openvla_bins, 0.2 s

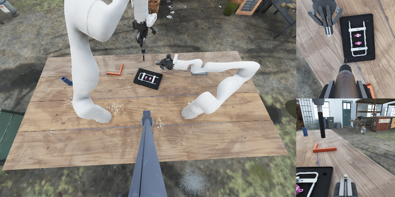R 92 -314 875, -91 -21 36, 34 -88 34, 2. L -36 -382 664, 0 36 93, -42 84 -33, 34. Camera 800, 0 -36 -93

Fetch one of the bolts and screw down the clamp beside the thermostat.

128 128 128 128 128 128 0 164 122 133 127 131 135 1
